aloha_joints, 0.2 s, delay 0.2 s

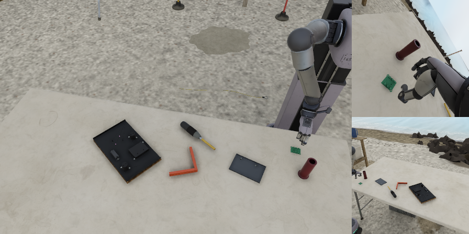R joints 117 30 15 128 17 50 -39, 417 -157 96, 0 0 -100, 99 -11 0, 29, tips 13 11 91, 13 68 92, 5 37 63, -8 34 55. Torso joints 833. Base. Camera 1270 -554 1125, -64 -15 -76, -21 98 -1
[2.040, 0.529, 0.269, 2.228, 0.304, 0.865, -0.683, 0.36, 0.013, 0.011, 0.091, 0.013, 0.068, 0.092, 0.005, 0.037, 0.063, -0.008, 0.034, 0.055, 0.833, 0.000, 0.000, 0.000]

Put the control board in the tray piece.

[1.874, 0.509, 0.296, 2.132, 0.217, 0.905, -0.635, 0.36, 0.013, 0.010, 0.090, 0.012, 0.068, 0.091, 0.005, 0.037, 0.063, -0.008, 0.034, 0.055, 0.833, 0.000, 0.000, 0.000]
